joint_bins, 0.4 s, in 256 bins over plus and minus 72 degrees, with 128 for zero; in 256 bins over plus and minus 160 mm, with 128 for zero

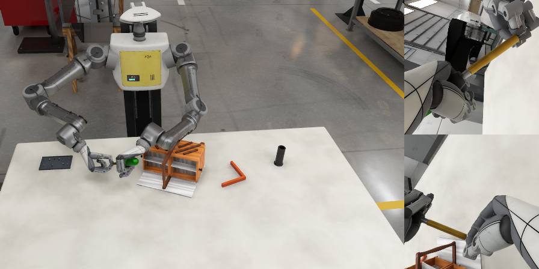R joints 55 60 -53 99 96 -41 101, 722 -150 155, -3 98 -21, 68 -13 -72, 0, tips 19 46 123, 19 57 124, 7 47 74, -11 44 66. L joints 66 17 -37 52 -113 33 123, 853 -96 180, 67 -13 -73, -21 91 -36, 0, tips 22 -64 116, 21 -41 73, 6 -40 73, -10 -36 67. Torso joints 632. Base. Camera 2077 -5 1333, -78 15 -60, 15 99 5

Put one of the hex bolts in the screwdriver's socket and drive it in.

130 131 122 133 118 133 138 0 128 128 128 128 128 128 128 128 128 128 128 128 128 128 128 128 128 128 128 0 128 128 128 128 128 128 128 128 128 128 128 128 128 128 128 128
